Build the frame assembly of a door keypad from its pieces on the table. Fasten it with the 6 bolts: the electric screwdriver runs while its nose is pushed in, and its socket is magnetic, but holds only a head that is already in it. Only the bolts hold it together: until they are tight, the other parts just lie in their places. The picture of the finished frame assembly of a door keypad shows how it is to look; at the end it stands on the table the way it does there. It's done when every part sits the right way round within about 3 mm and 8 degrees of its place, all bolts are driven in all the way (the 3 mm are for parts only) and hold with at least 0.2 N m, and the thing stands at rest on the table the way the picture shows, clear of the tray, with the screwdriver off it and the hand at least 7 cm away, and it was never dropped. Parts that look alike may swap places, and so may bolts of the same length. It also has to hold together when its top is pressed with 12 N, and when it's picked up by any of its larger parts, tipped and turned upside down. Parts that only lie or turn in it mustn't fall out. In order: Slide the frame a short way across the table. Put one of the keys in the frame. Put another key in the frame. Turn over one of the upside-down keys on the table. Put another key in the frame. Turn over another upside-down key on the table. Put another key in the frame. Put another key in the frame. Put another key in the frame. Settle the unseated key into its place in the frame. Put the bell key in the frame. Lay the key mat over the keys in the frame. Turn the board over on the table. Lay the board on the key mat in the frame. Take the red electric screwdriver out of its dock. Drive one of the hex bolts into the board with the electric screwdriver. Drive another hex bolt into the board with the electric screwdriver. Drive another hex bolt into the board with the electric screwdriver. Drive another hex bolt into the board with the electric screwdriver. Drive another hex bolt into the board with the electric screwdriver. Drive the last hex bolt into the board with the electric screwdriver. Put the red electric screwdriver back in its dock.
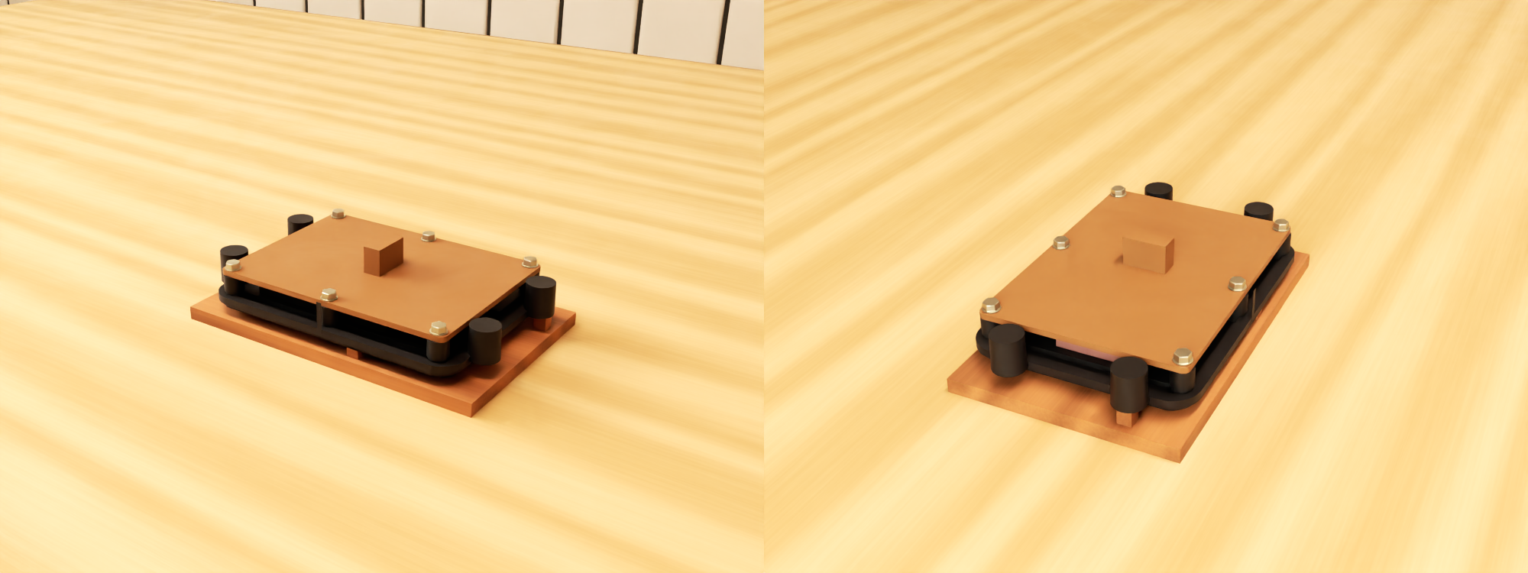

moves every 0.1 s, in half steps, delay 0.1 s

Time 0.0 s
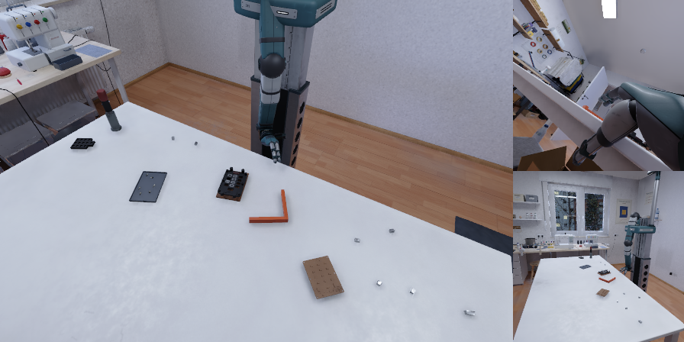C545 R528695457515554417498416445096t515488623i521606624m504606625e519605492

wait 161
R500498500504500500500
R500494500513500501500
R500488500522500505500
R500482500530500507500
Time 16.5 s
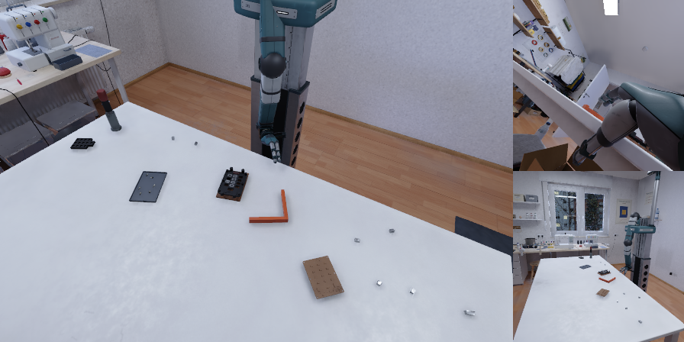C545 R528694457515558420498419441096t515488623i521606624m504606625e520603488

R499470498534500505500
R501452497535500506500
R501436497535498506500
R502428496535498506500
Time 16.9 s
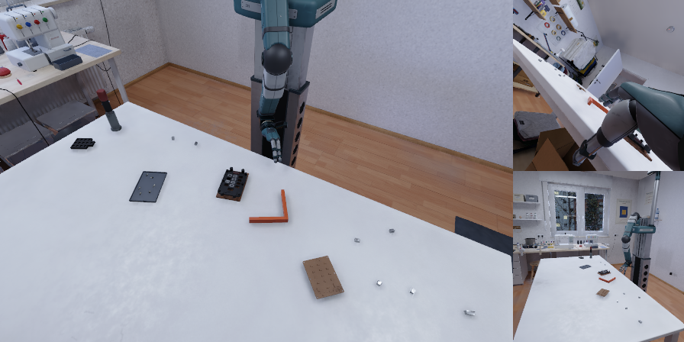C545 R527688458512576437502436423096t515488623i521606624m504606625e522589469

R500422496535500506500
R497418495535500506500
R484422494532504506500t500510501i500490501m500489500
R464428488528514503500t500511501i500488501m500488500
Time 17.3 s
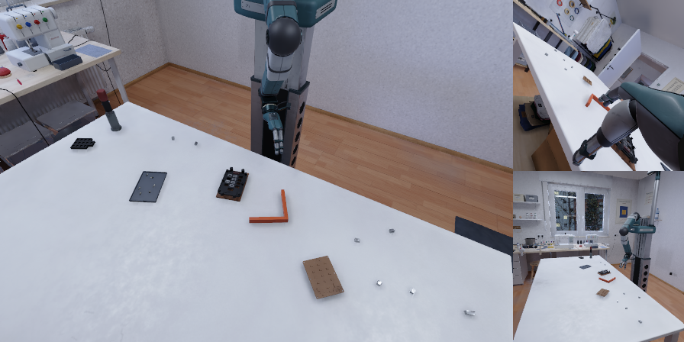C545 R527672458508591459505459409096t515488623i521606624m504606625e523565452

R440440481520524502500t500513501i500487501m500488500
R421456477513530501500t500512500i500489500m500488500
R411468479508534502500t500512500i500489500m500488500
R407470488506534501500t500512500i500490500m500488500
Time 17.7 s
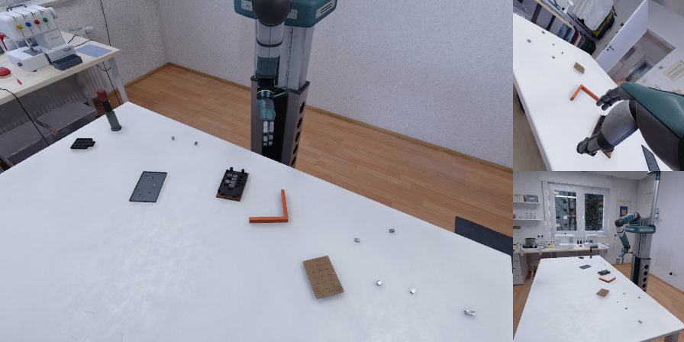C545 R515659455502596474490474404073t515502625i521590626m504592625e510544445

R405470496503534501500t500512500i500489500m500488500
R404472502503534501500t500511500i500488500m500488500
R403474508504534500500t500509500i500489500m500489500
R402474513504534500500t500507500i500494500m500495500
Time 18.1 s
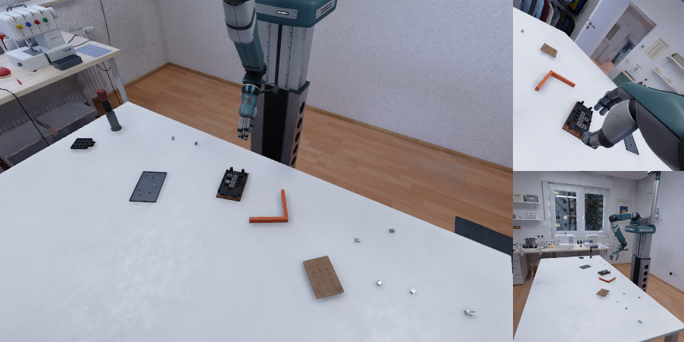C545 R495653454496597477466477409044t515517625i521576626m504576625e489533447

R402472522503534501500t500503500i500497500m500497500
R404472528503532501500t500499500
R406474531504532500500t500503499i500496499m500497499
R409476536504532500500t500502500i500499500m500499500
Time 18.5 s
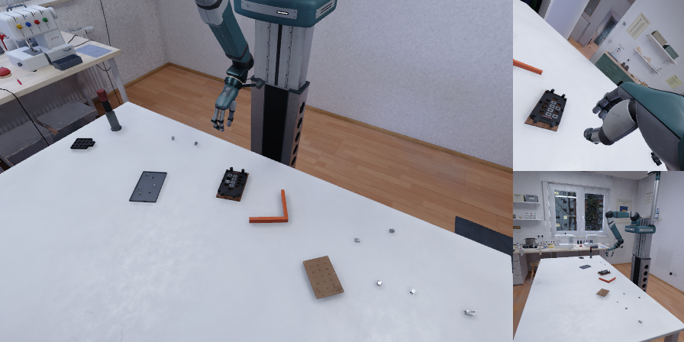C545 R474647458491598482444480420032t515522625i521570626m504570625e469523457

R413474542503532498500
R415474549503530498500
R421476558504530500500i500501500
R427476563502530499500
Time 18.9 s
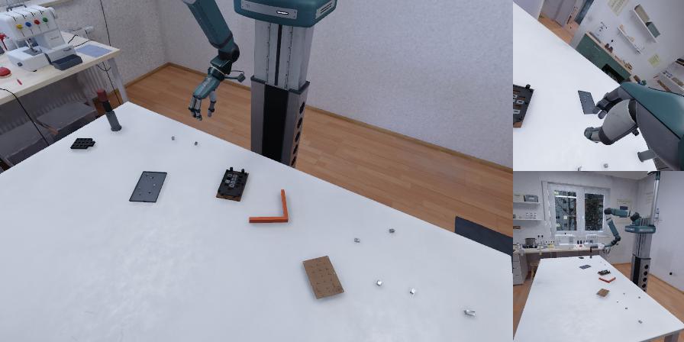C545 R455641466489599487426483435029t515524624i521569626m504569625e454513471

R429476567502530499500
R431476570503530498500
R434474575503530498500
R438474578503530498500
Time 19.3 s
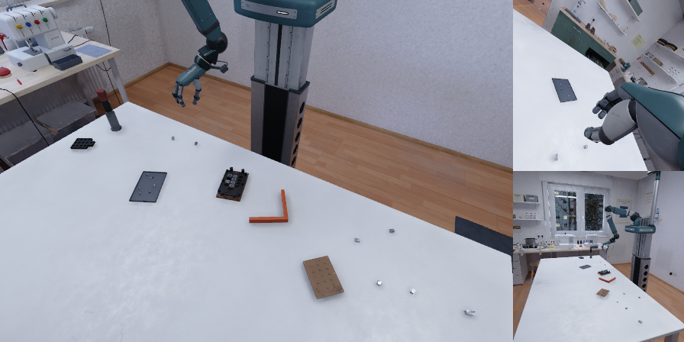C545 R440636480488599491413485453030t515524625i521569626m504569625e444505487

R443476582503530498500
R448474586503528498500
R452474588503528498500
R455474590501528497500
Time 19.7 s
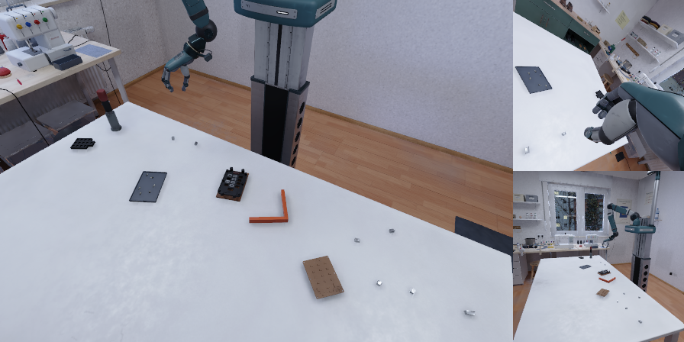C545 R428630498489599495404488473030t515524625i521569626m504569625e439496505

R461476591501528497500
R466478595501528497500
R471478597501528497500
R478478599501528497500
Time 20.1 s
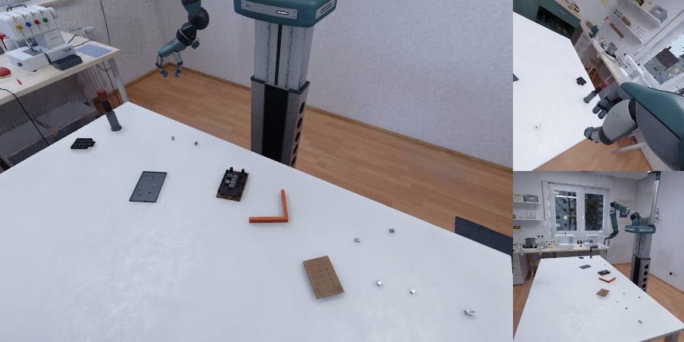C545 R419625517490600498401490494030t515524625i521569626m504569625e440488522

R484478601503526498500
R488478600502526496500
R494478599501526497500
R500480597501526497500
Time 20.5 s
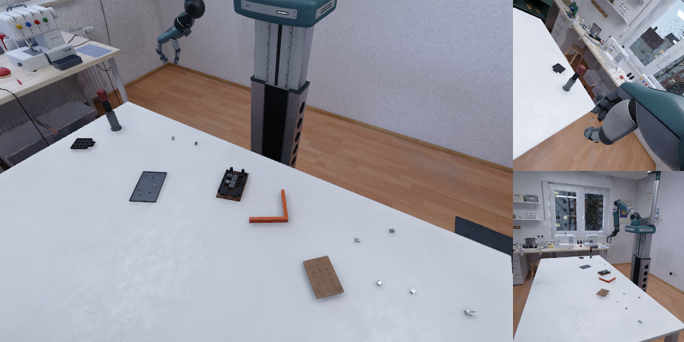C545 R415621538493600500401493515030t515524625i521569626m504569625e444482538

R508480597501526497500
R516480599501526497500
R520478599501526497500
R524478596501526497500
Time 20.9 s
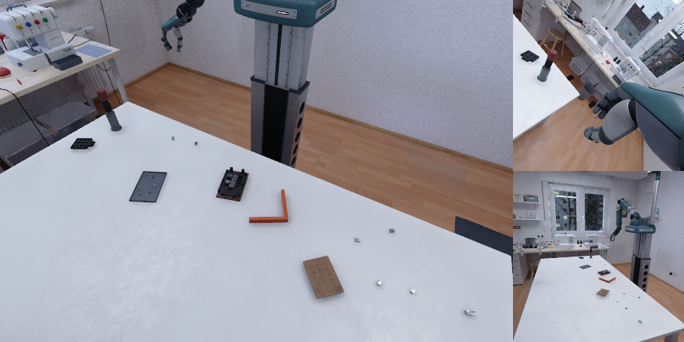C545 R416616558495600501406495534030t515524625i521569626m504569625e450477551

R528478596501526497500
R531480597501526497500
R534482594500524496500
R539484594500524496500
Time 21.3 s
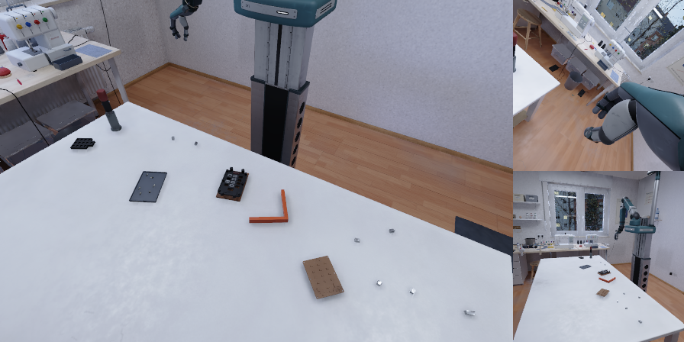C545 R422612578497600501415497552030t515524625i521569626m504569625e459472561

R544484588501524497500
R541484576501522497500
R539484565501518497500
R537486557501516497500
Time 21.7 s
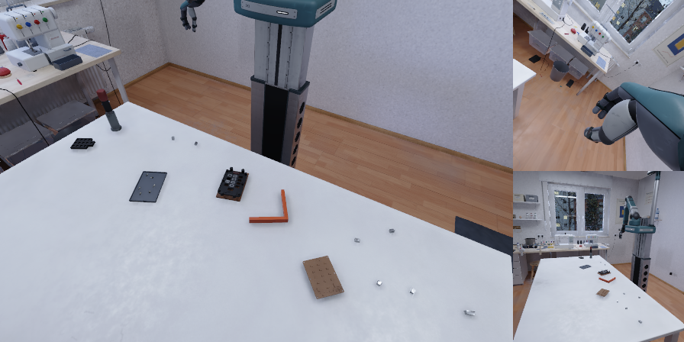C545 R430608596499600500425499566030t515524625i521569626m504569625e468469569

R531490544499512498500
R518494524500506500500
hold
hold
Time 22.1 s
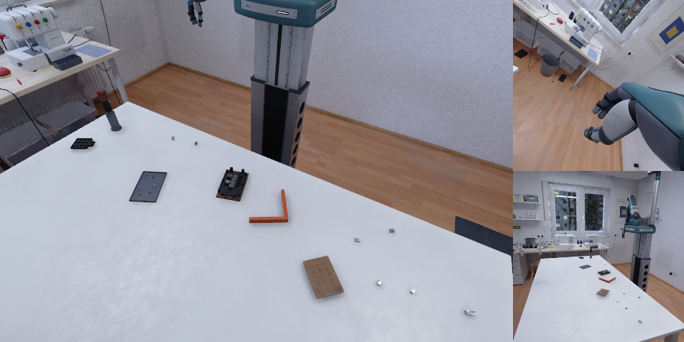C545 R436606605500600500431500572030t515524625i521569626m504569625e473467572

hold
hold
hold
hold
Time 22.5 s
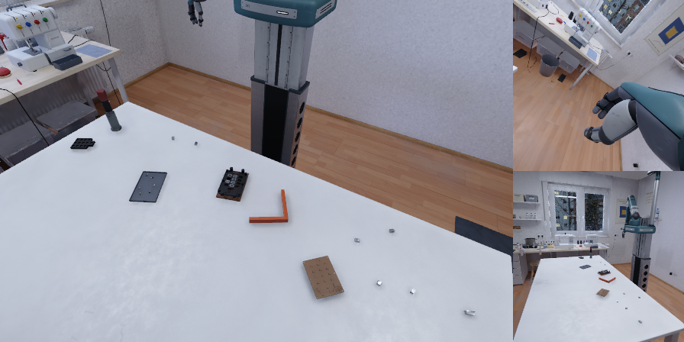C545 R436606605500600500431500572030t515524625i521569626m504569625e473467572

R500500500500500500500
Ri500501500
R500500500t499495501i499507501m500495497
Rt500483502i498520502m501482483
Rt500474500i496526500m501477466
Rt501472498i495525498m501482458
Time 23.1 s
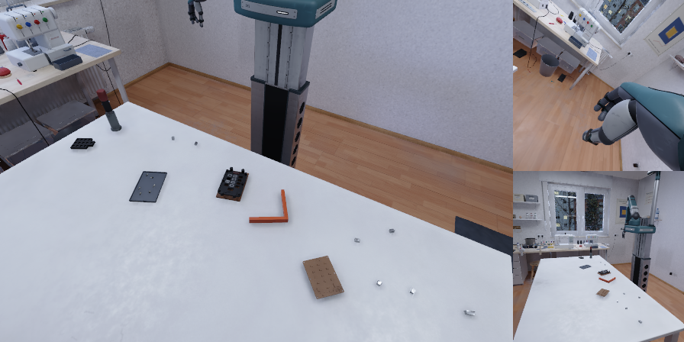C545 R436606605500600500431500572040t515514626i520583628m505556615e473468572

Rt500478496i496518496m501492471
Rt500487497m501498483
Rm501500493
Rt500498500
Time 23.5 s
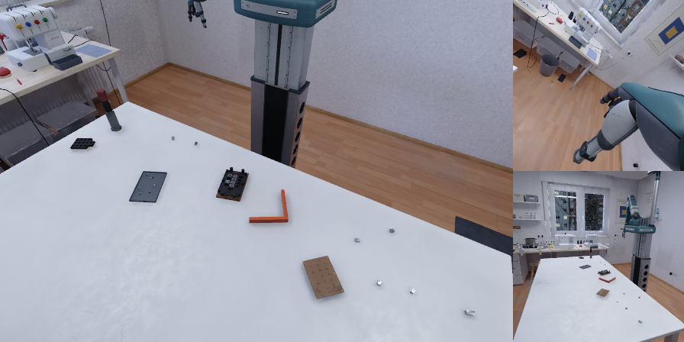C545 R436606605500600500431500572070t515489623i515605624m506543577e473468572

hold
hold
hold
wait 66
R499500498 B500500503
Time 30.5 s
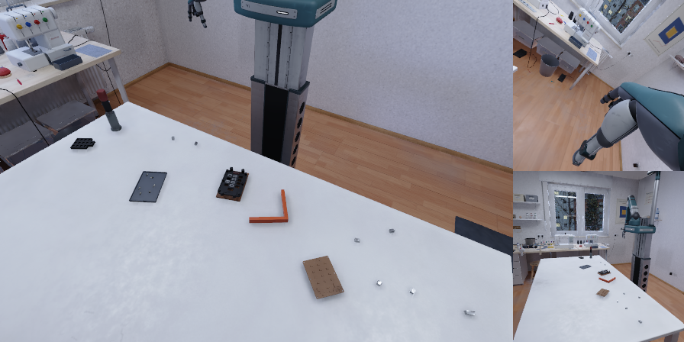C545 R436606605500600500431500572072t515488623i515606624m506544575e473468572

R496500493500498500500 B500500510
R492500488500496500500 B499500517
R488500484500494500500 B499500524
R487500482500494500500 B499500530
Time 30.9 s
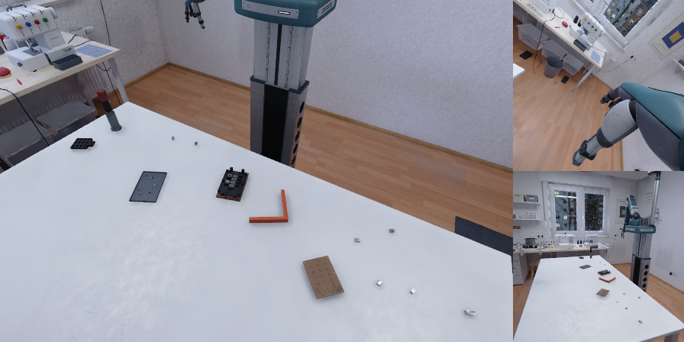C545 R433606601500600500427500569072t515488623i515606624m506544575e472467570

R488500479500494500500 B499500537
R489500479500494500500 B499500542
R490500480500494500500 B499500548
R492500482500494500500 B499500554
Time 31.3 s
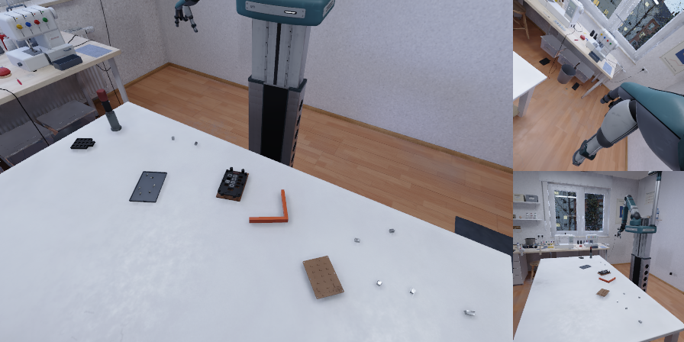C545 R425606586500600500417500556072t515488623i515606624m506544575e468467563

R492500482 B498500559
R493500481500496500500 B498500564
R494498481500494500500 B498500569
R495498483 B498500572
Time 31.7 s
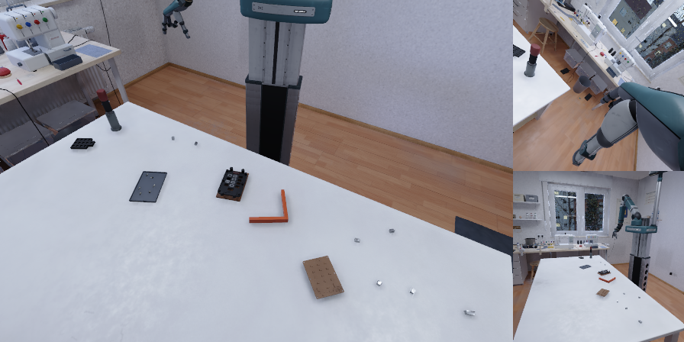C545 R418606564500600500407500536072t515488623i515606624m506544575e464467551

R497500484500496500500 B498500575
R498500488 B498500578
R499500488500498500500 B498500580
R502500490500498500500 B498500582
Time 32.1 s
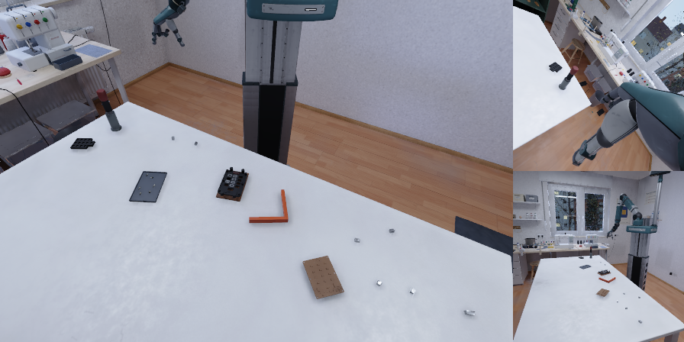C545 R416606537500600500401500511072t515488623i515606624m506544575e464467537

R502500492500498500500 B498500583
R501500492 B498500584
B497500585
B497500584
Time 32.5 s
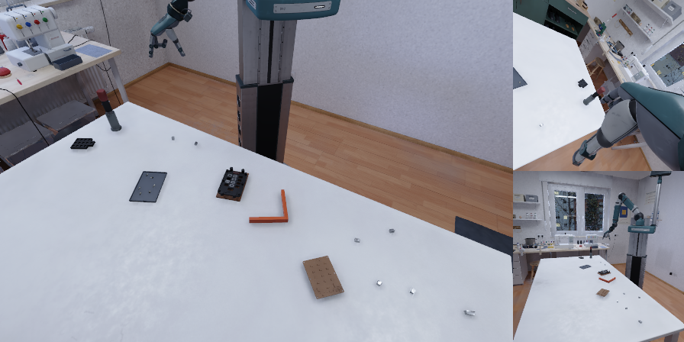C545 R421606509500600500401500484072t515488623i515606624m506544575e467467522

B498500582
R499500502 B498500581
R499500502 B498500580
R498500504 B498500576
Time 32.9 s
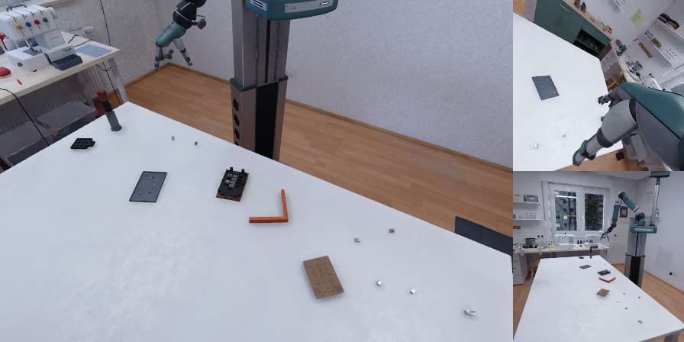C545 R433606486500600500408500460072t515488623i515606624m506544575e474467510

R496500507500502500500 B498500572
R494500508500504500500 B498500568
R493500510 B498500565
R489500509500504500500 B498500560
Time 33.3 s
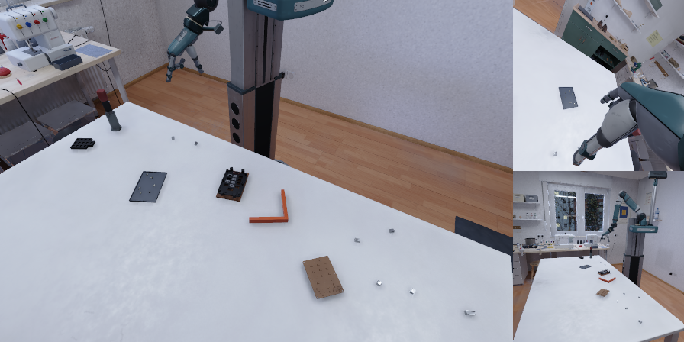C545 R446606470500600500418500442072t515488623i515606624m506544575e483467501

R489500509500504500500 B498500555
R489500511500504500500 B499500550
R487500512500504500500 B499500544
R486498512500504500500 B499500538
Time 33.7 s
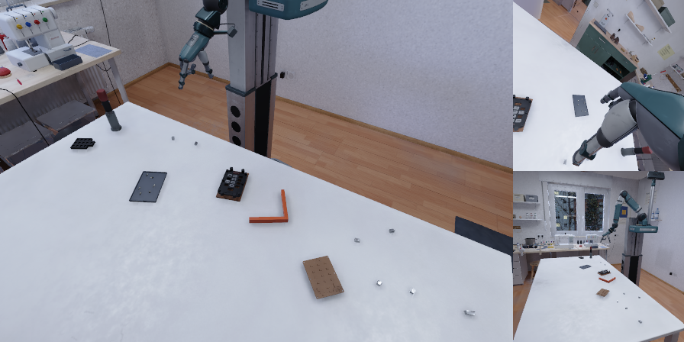C545 R457606461500600500427500432072t515488623i515606624m506544575e489467497

R483498514500506500500 B499500532
R482500513500506500500 B499500525
R482502513500506500500 B499500518
R481500515500506500500 B499500512
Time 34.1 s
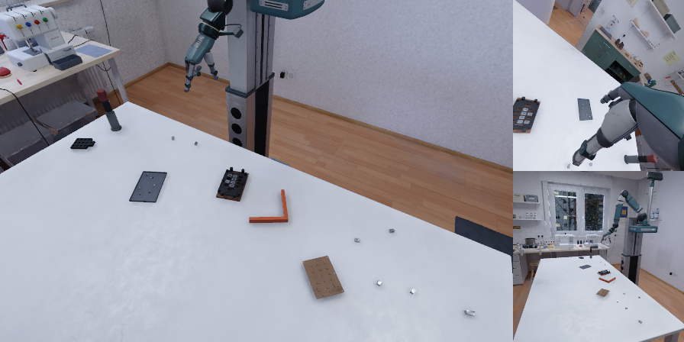C545 R461606457500600500430500428072t515488623i515606624m506544575e492467495

R481500515500506500500
R483500514500506500500
R486500511
R491500508500502500500
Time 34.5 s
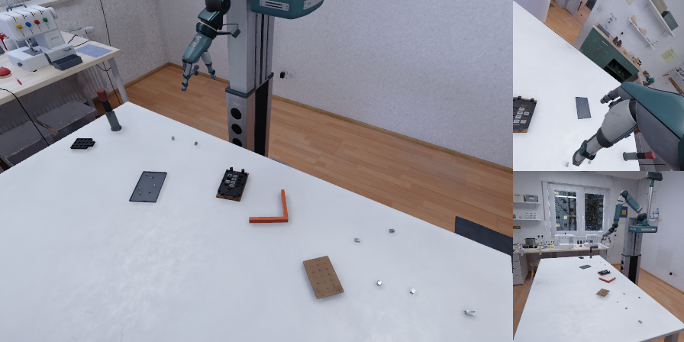C545 R458606459500600500428500431072t515488623i515606624m506544575e491468497

hold
R497500502
R498500501
R500500500500500500500
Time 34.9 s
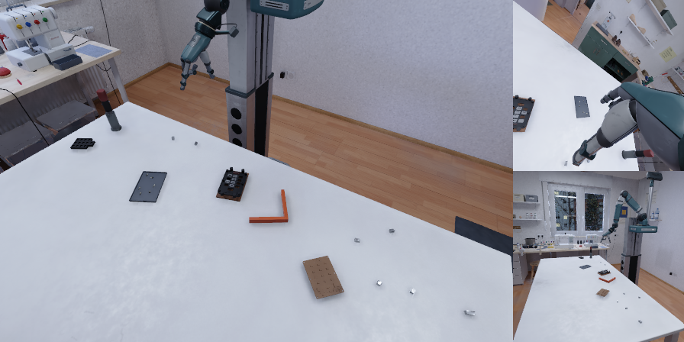C545 R457606460500600500427500431072t515488623i515606624m506544575e490468497

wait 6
E499500
E487499
E464497
E433494
E402492
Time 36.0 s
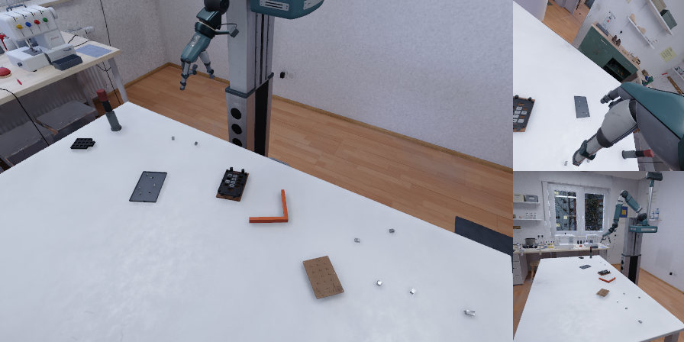C545 R457606460500600500427500431072t515488623i515606624m506544575e490468497

E376490
E357488
E347487
E346487
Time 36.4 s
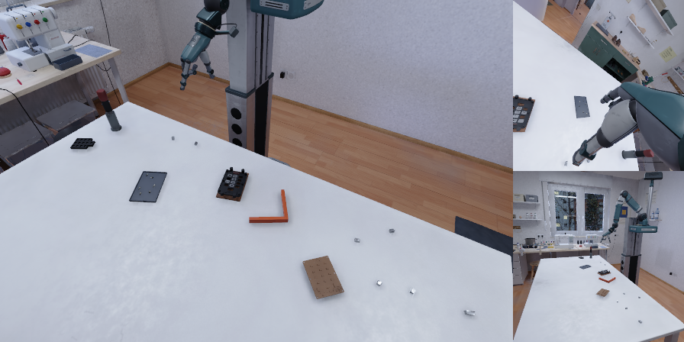C545 R457606460500600500427500431072t515488623i515606624m506544575e490468497

E356488
E375490
E402492
E435495
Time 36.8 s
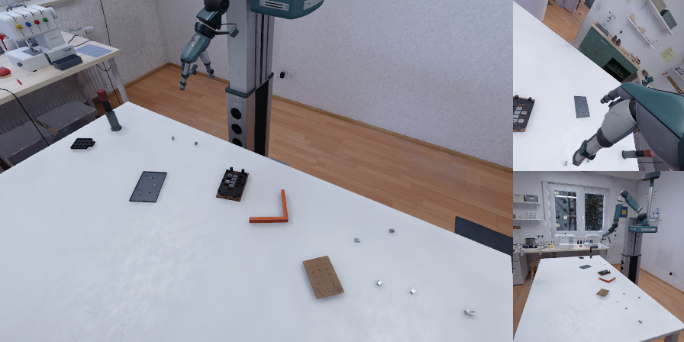C545 R457606460500600500427500431072t515488623i515606624m506544575e490468497

hold
hold
hold
hold
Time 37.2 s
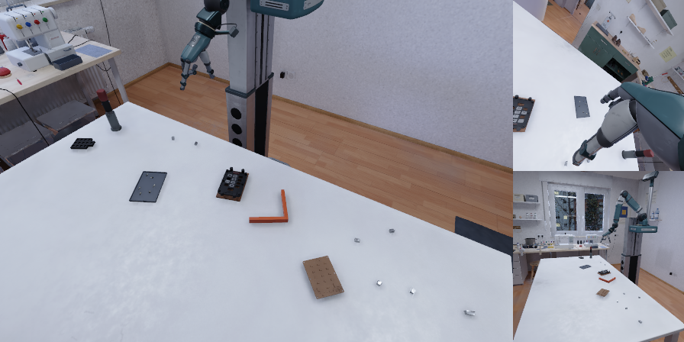C545 R457606460500600500427500431072t515488623i515606624m506544575e490468497

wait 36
R500498500
Re510502509
hold
Re514504512
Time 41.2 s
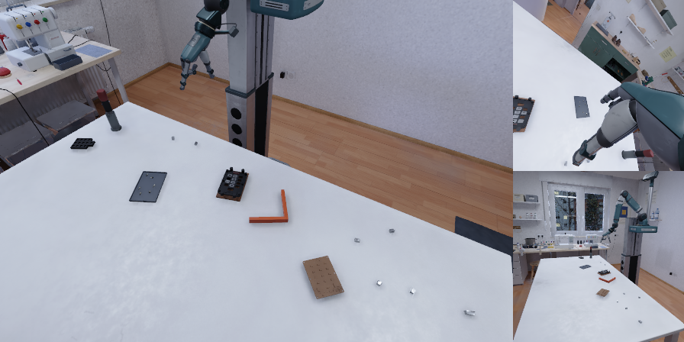C545 R457606460500600500427500431072t515488623i515606624m506544575e491468498

Re514504513
Re515506515
Re518506516
Re519508518
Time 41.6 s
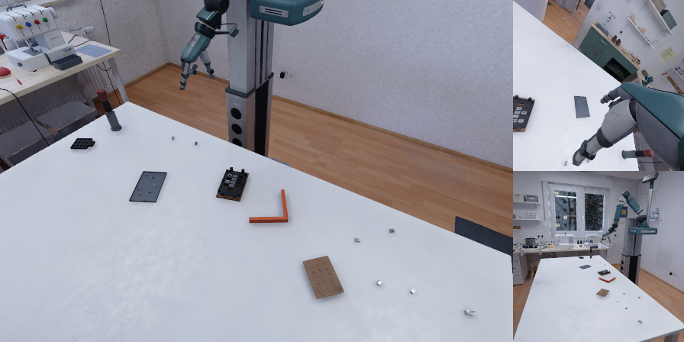C545 R457606460500600500427500431072t515488623i515606624m506544575e494469501

Re519508520
Re522510521
Re523512523
Re526514524
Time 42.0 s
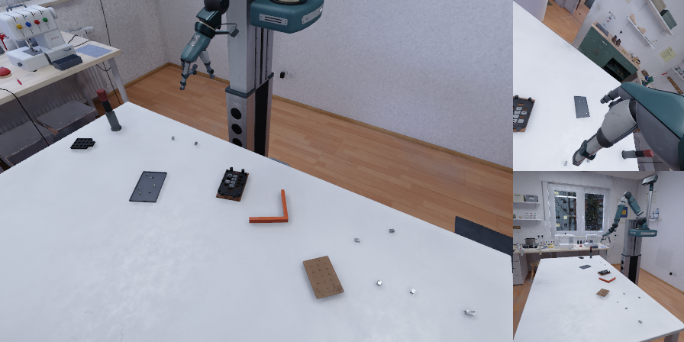C545 R457606460500600500427500431072t515488623i515606624m506544575e498471505

R500498500e526514526
Re529518527
Re529520527
Re530522529
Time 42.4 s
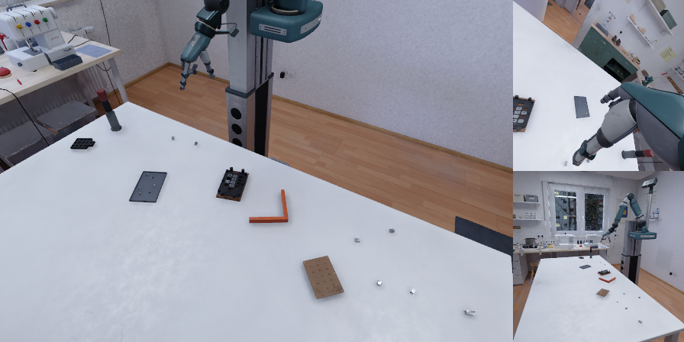C545 R457606460500600500427500431072t515488623i515606624m506544575e504474510

Re530524529
Re531526530
Re531528530
Re531530530
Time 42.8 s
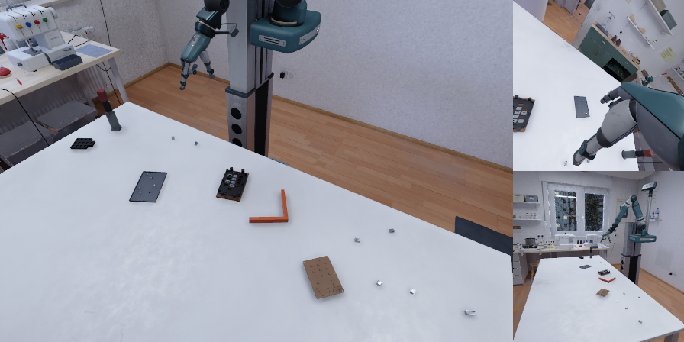C545 R457606460500600500427500431072t515488623i515606624m506544575e510479516

Re530532529
Re530534529
Re530536529
Re529538527
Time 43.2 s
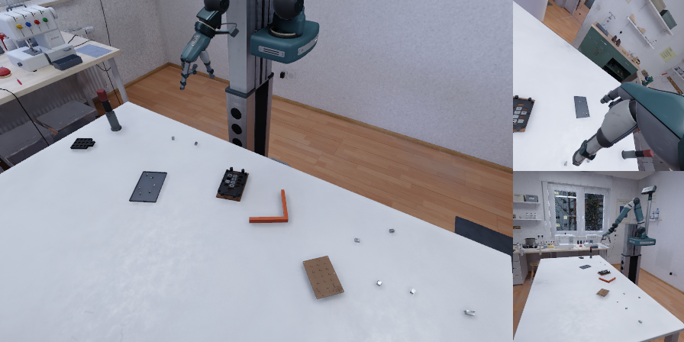C545 R457606460500600500427500431072t515488623i515606624m506544575e517486523

Re529540527
Re526540526
Re526540524
Re522540521
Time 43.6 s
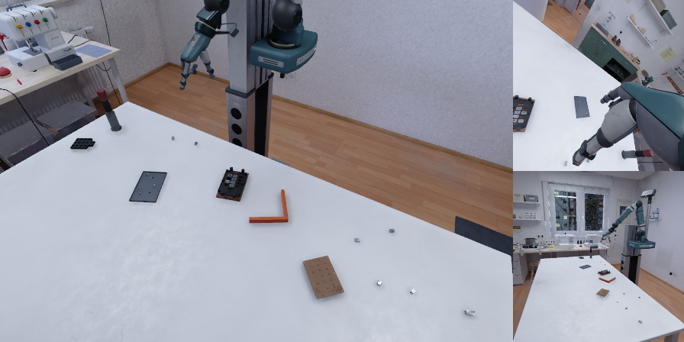C545 R457605460500600500427500431072t515488623i515606624m506544575e523494528

Re521538519
Re519536518
Re518536516
R500502500e515534515
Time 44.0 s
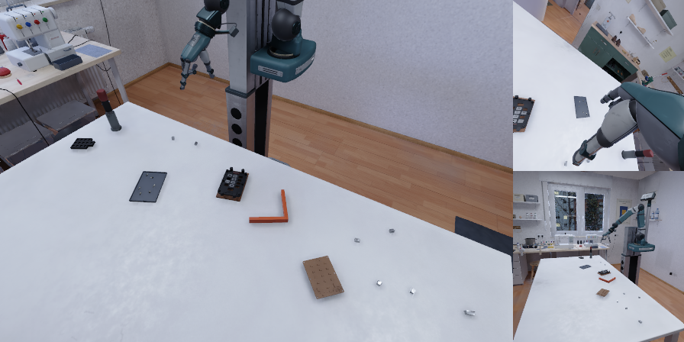C545 R457606460500600500427500431072t515488623i515606624m506544575e528503533

Re514532512
Re512530512
Re511528510
Re510526509
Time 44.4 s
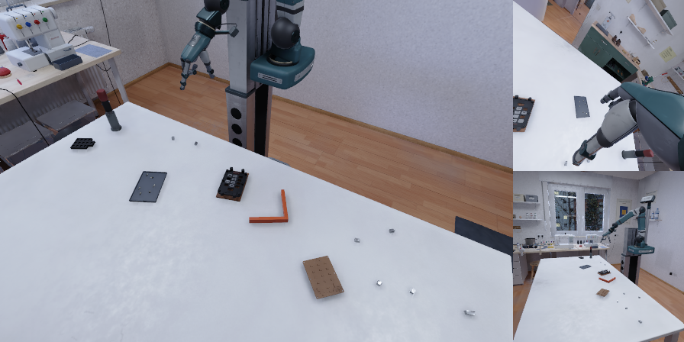C545 R457606460500600500427500431072t515488623i515606624m506544575e531510536

Re508522508
Re507520506
Re504518505
hold
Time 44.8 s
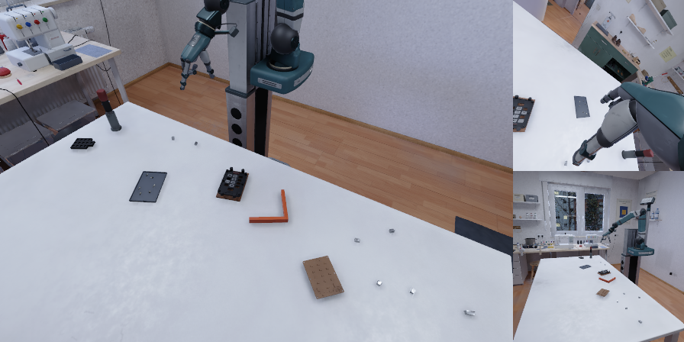C545 R457606460500600500427500431072t515488623i515606624m506544575e533515538

Re503512503
R500502500
hold
hold
